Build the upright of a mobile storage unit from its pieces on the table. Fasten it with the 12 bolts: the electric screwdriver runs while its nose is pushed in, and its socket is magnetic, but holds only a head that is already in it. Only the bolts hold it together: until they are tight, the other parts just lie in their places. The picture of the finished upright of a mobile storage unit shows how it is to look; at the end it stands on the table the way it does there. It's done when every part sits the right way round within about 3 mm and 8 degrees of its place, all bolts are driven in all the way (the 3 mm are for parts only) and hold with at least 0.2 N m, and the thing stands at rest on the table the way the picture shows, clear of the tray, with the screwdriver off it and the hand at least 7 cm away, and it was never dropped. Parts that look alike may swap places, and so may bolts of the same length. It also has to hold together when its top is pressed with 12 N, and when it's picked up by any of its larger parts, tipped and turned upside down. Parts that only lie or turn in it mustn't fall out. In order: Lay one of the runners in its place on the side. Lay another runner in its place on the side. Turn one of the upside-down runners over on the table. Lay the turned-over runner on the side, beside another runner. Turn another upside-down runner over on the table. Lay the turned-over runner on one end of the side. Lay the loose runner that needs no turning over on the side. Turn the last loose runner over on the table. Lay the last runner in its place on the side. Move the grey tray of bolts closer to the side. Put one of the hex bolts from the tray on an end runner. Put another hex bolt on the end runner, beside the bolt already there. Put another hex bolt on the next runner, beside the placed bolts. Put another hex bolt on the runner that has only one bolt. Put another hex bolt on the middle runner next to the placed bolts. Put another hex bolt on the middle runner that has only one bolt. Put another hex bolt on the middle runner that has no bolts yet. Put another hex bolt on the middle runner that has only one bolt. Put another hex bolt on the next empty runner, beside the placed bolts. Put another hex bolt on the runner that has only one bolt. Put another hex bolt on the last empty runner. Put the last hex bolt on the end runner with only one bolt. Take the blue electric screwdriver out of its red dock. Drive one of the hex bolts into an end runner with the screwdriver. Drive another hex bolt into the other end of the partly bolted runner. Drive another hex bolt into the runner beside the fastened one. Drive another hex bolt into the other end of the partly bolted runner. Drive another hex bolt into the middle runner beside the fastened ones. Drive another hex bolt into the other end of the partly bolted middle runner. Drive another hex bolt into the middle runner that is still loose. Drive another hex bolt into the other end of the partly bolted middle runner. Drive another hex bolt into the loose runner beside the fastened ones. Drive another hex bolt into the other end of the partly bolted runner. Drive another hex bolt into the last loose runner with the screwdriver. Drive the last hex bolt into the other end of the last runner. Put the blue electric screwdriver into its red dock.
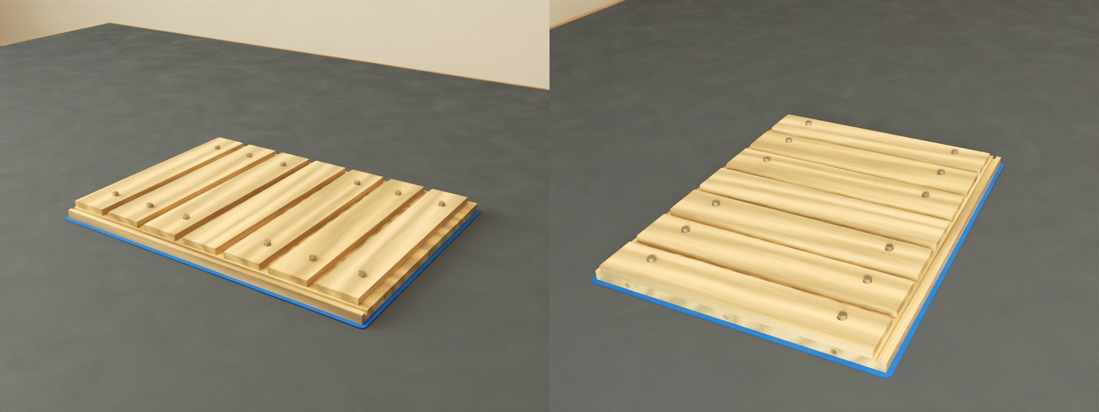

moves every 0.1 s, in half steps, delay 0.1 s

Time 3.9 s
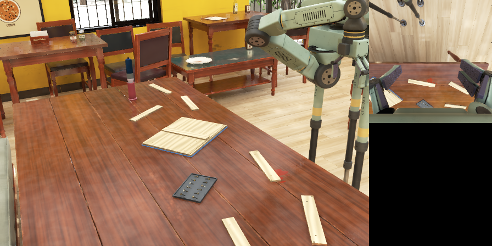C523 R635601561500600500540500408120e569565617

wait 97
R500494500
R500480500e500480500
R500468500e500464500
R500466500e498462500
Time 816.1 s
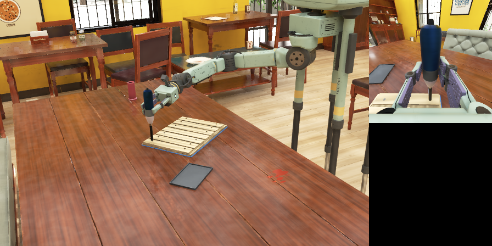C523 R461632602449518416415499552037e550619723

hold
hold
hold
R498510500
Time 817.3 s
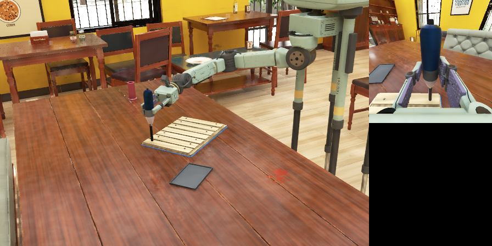C523 R461633602449518416415499552037e550620723

hold
hold
hold
hold
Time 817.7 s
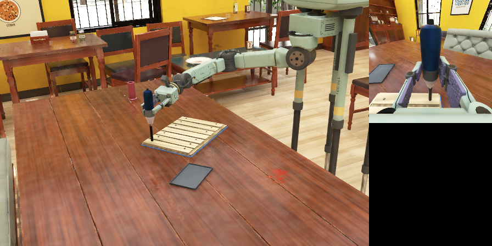C523 R461633602449518416415499552037e550619723

hold
hold
hold
hold
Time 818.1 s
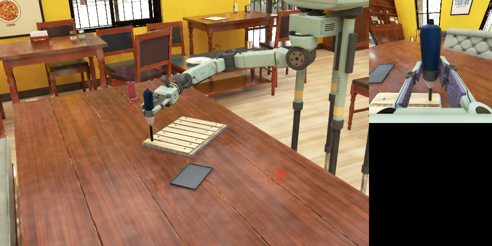C523 R461633602449518416415499552037e550620723

hold
R498510500
hold
hold
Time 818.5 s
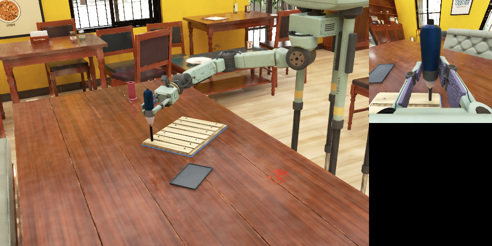C523 R461633602449518416415499552037e550620723

hold
hold
hold
hold
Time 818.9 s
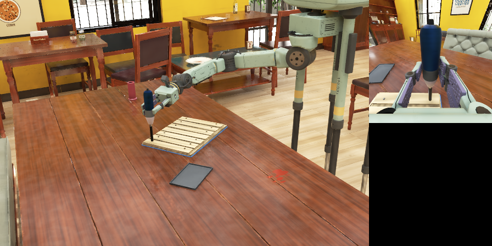C523 R461633602449518416415499552037e550620723

hold
hold
hold
hold
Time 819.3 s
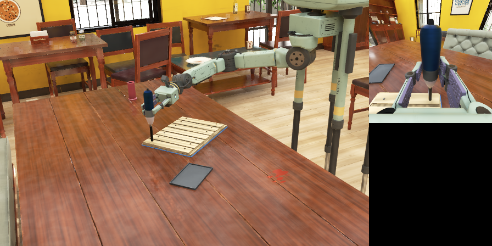C523 R461633602449518416415499552037e550620723

hold
hold
hold
hold
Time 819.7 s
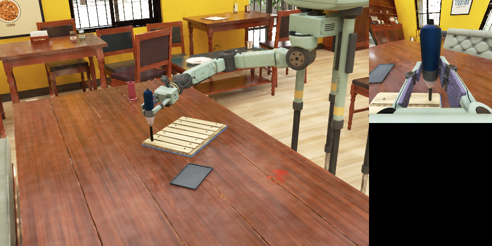C523 R461633602449518416415499552037e550620723

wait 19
R500508498
R500504498
R500496498
R500484498
R498468500
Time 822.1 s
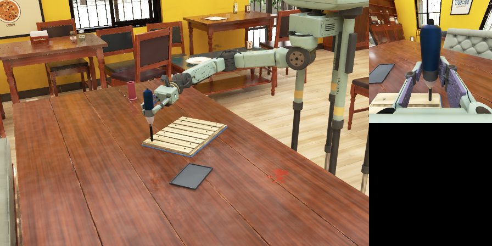C523 R461632602449519416415499552037e550618723

R497444505498502500500
R495438513498504500500
R485448526500506500500e505468511
R473454543500510500500
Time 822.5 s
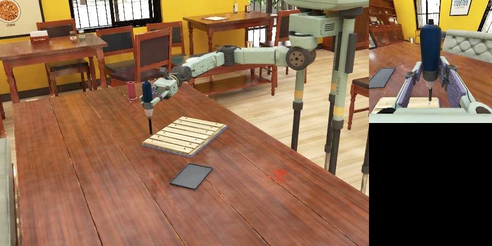C523 R460622604447519417416499554037e550610725

R463464562498514500500
R455474574498518502500
R451482581500520502500
R451486581500522500500
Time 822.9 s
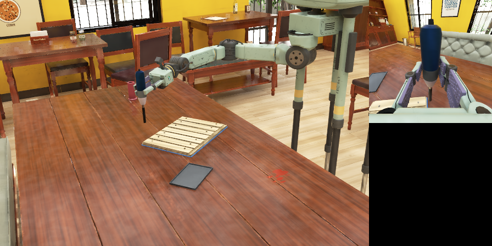C523 R451615618438519424422499563037e553604730

R450486587500522500500e515486521
R453486591500522500500
R454484595500522500500
R455484592498522500500e514510517
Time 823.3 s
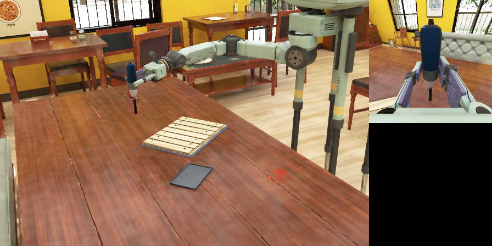C523 R441613637426519435434499575037e556603734

R455486598498524500500
R459486600500524500500
R467482598500522502500
R473488598500522502500e515508519
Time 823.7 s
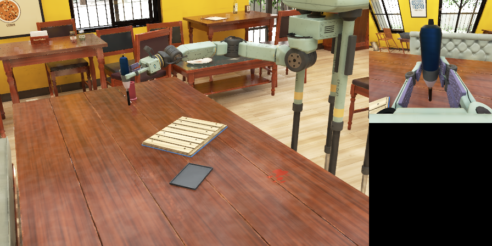C523 R431610658416519449448499585037e559605738

R474488602500522500500
R478486603500522500500
R482486602500524500500
R484484600500524502500
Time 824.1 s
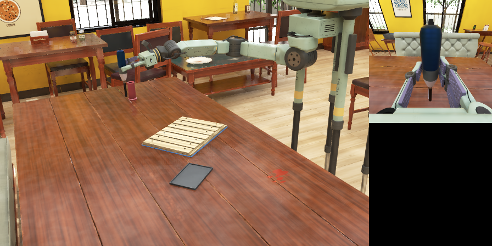C523 R426607680409519463462499593037e563607742

R484484602498522502500e513502513
R486482600498522500500
R491482596500522500500
R494486600500524500500
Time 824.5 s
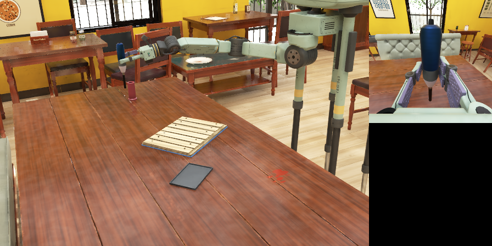C523 R423604702404519479479500598037e566607745

R496484599500522502500e513498513
R499484603500522500500
R503484604500522500500
R506484597500520502500
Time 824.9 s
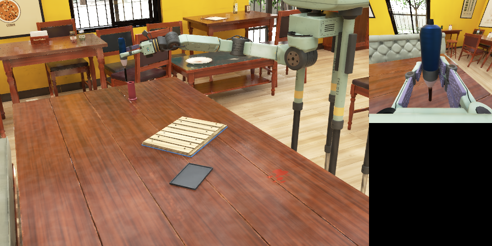C523 R422601724402519496496500600037e569607748

R506494589500518500500
R505502575500516500500
R503510551500512502500
R502516528500508502500e505510503
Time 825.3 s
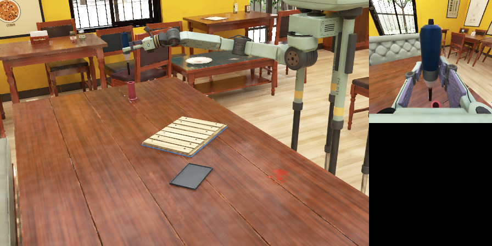C523 R423601743402519508508499600037e571609750

R501514512
R502510502
R502508500
hold
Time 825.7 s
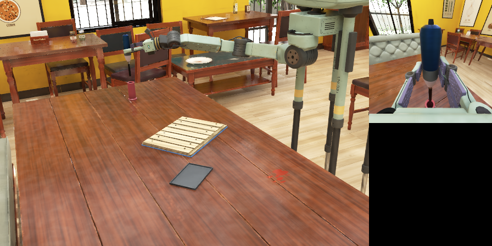C523 R423604745402519511511499599037e571610750

hold
hold
hold
hold
hold
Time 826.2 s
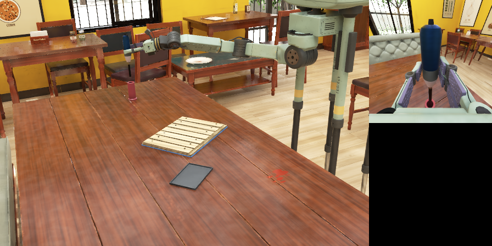C523 R423604745402519511511499599037e571610750

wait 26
R500502500
R500508500
R500518500
R500530500
R500540500
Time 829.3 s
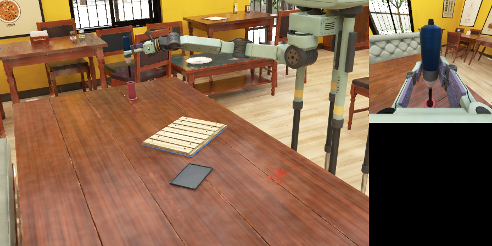C523 R423607745402519511511499599037e571613750

R500548500
R502550500
R502552500
R502550502e503528497
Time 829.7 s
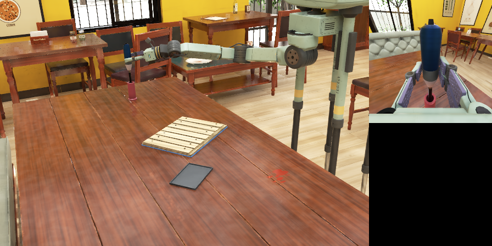C523 R423618745402519511511499599037e572621749

R503548503
R503544503
R500536500
R499526496
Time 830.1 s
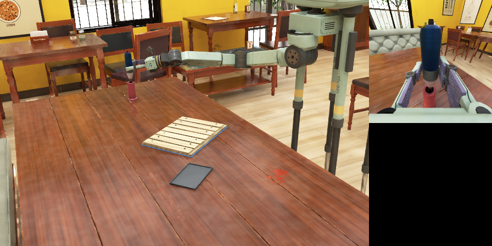C523 R423629746402519511511500599037e573627748

R500520498
R500518498
R500512500
R500506500
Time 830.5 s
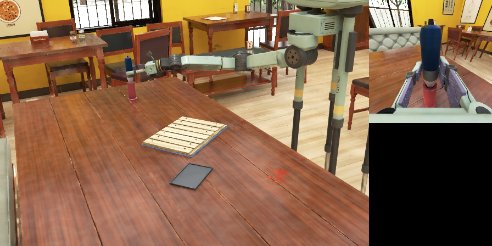C523 R423634745402519511511499599037e573630747

R500504500500500500500
R500504500
hold
hold
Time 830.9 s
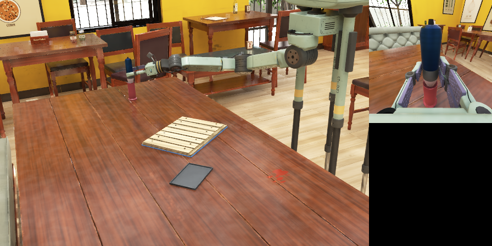C523 R423634745402519511511499599037e573630747

hold
hold
R498502500500500500521
hold
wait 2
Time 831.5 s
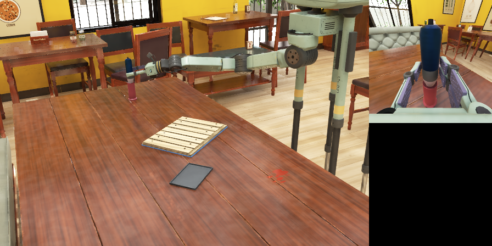C523 R423635745402519511511499599051e573630747

hold
hold
hold
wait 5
R504500499
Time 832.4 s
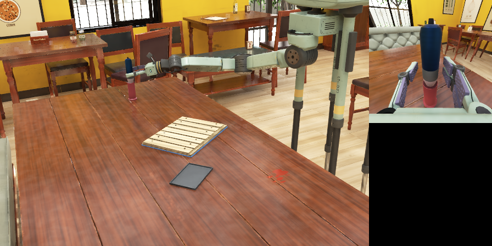C523 R423635745402519510511499599058e573630747

R512498499
R522496499
R534494498
R546488494e539510526
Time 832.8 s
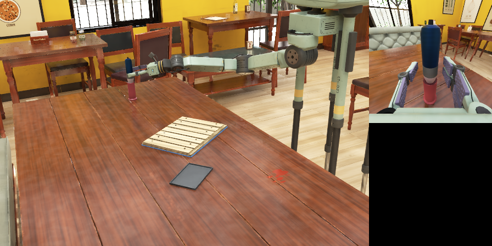C523 R428634744402519511511499599058e577633749

R556482493
R558480493
R550478495
R540482495
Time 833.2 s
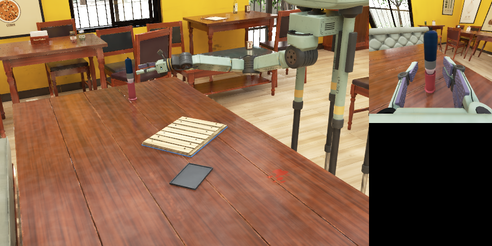C523 R440630743402519511511499599058e587635755

R528486496
R516494498e514492509
R506498499
hold
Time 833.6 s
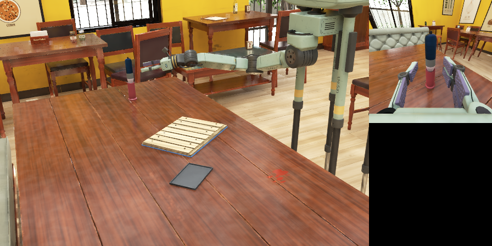C523 R444628743402519511511499599058e590634756

hold
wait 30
R500500498
R504500489501500494500
R507502478499500486540
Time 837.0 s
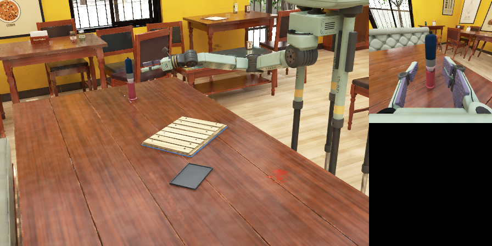C523 R444628742403520511511499599058e590633757

R513502458497502476540
R519504438496502464540
R527504422494502454540e458420497
R535504410492504448540
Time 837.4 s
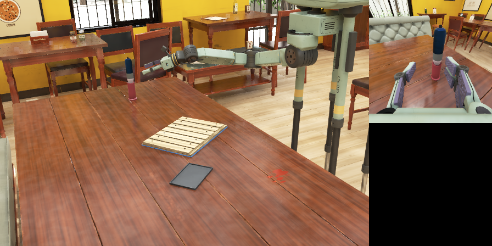C523 R448629732409540511512500599077e584621757

R535506402494504446539
R533506400494504448500
R533504400493506450500
R534504404492508455500
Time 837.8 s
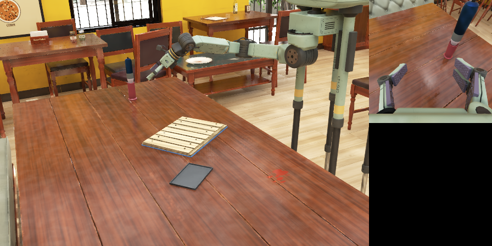C523 R455630711431571511515500599111e570607749

R535502400493508459500
R535502400491508461500
R536502397492510463500
R535504400492510465500
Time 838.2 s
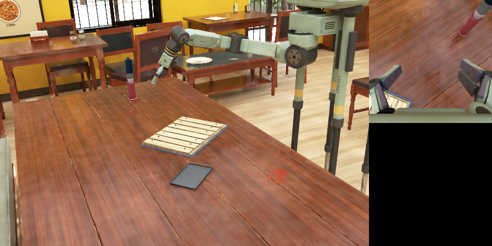C523 R463631689456589509521500598120e557600735

R535504400493510469500
R532504407492512473500
R532504405492514475500e466482432
R532506405493514477500e471472435
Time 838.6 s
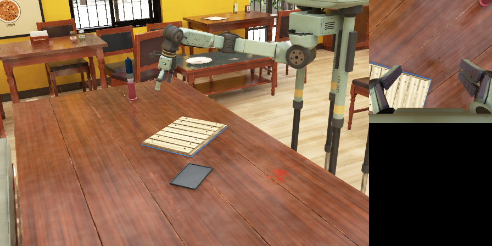C523 R470631668478597506530501595120e548596720

R533506400493514479500e475470436
R535504400492514483500e480470437
R534506404493516487500
R534502404493516489500
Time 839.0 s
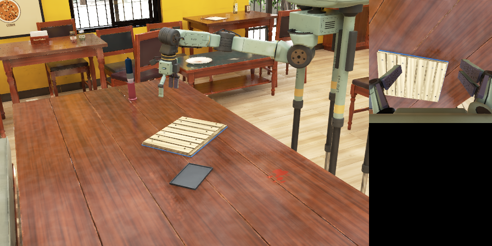C523 R478633646492600503540500591120e543591706

R530500413496514491500
R524502427496514493500
R518502445497510497500
R512500464498506498500
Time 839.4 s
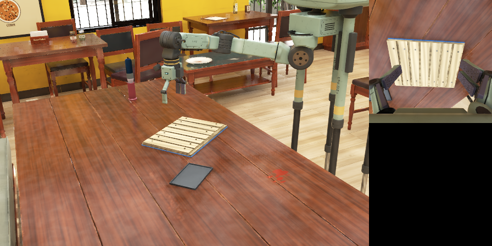C523 R484633628499600501551500586120e541591695

R506498480
hold
hold
hold
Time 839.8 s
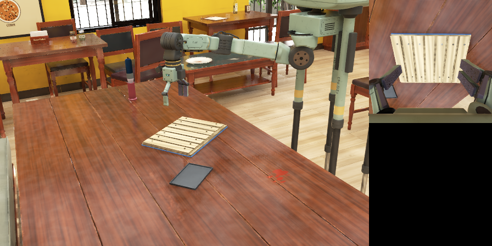C523 R485633625499600500552500585120e540591694

hold
hold
hold
hold
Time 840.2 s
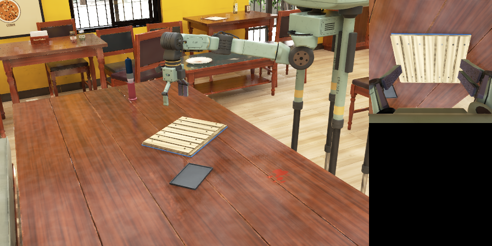C523 R485633625499600500552501585120e540591694

hold
hold
hold
hold
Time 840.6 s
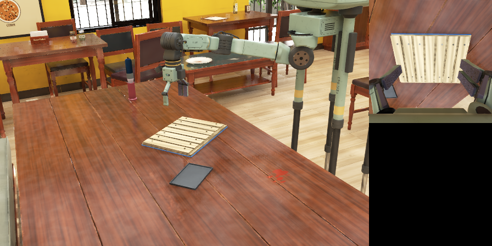C523 R485633625499600500552501585120e540591694

done
